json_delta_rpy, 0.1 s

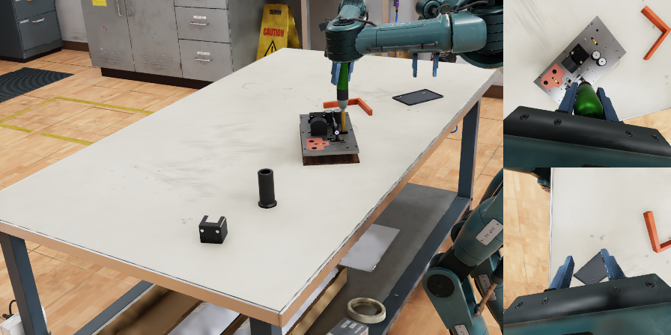R 372 -329 131, 1 0 -100, 90 43 1, 50. L 498 32 206, 22 -12 -97, -44 -90 1, 34. Base. Camera -280 1661 776, 51 -75 -42, -84 -53 -7

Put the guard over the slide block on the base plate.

{"right": {"position": {"x": 5.6, "y": 8.5, "z": 3.0}, "rotation": {"roll": -0.4, "pitch": 0.2, "yaw": 0.0}, "grip": 0.49}, "left": {"position": {"x": -0.9, "y": 0.5, "z": 5.0}, "grip": 0.00}}
